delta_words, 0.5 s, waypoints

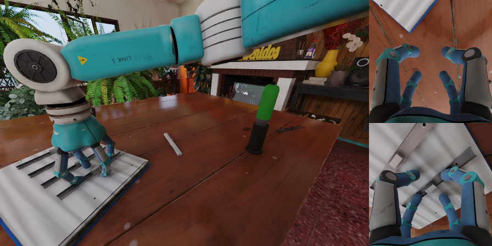R -208 216 214, 0 100 0, 92 0 -39, 47, tips 0 -30 123, 30 0 123, 0 30 123, -30 0 123. L -467 125 132, 0 100 0, 91 0 -41, 48, tips 0 30 123, 31 0 123, 0 -31 123, -31 0 123. Base. Head -29 25. Camera 244, 0 42 91, 100 0 0

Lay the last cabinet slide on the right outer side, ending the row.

R up 21 open 2t500500500i501500501m500501500r500500500 L right 0 open 1t500500500i500500500m500500500r499500499 B500500500 E501500
